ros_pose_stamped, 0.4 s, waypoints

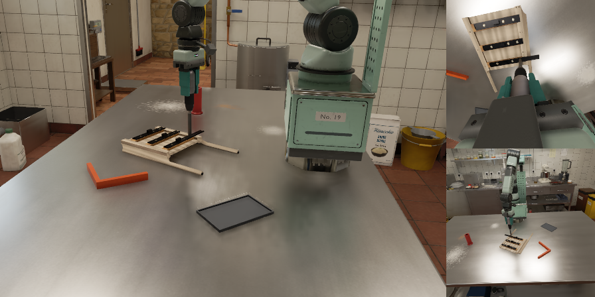R 395 -37 184, -1 1 -100, -42 -91 0, 34. Camera 167 1158 469, 9 -93 -36, -99 -11 3
pose: {position: {x: 0.3953, y: -0.0366, z: 0.1837}, orientation: {x: -0.976, y: 0.216, z: 0.004, w: 0.002}}
gripper: {position: 0.0341}

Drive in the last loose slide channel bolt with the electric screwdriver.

pose: {position: {x: 0.3943, y: -0.0370, z: 0.1789}, orientation: {x: -0.975, y: 0.223, z: 0.005, w: 0.001}}
gripper: {position: 0.0000}
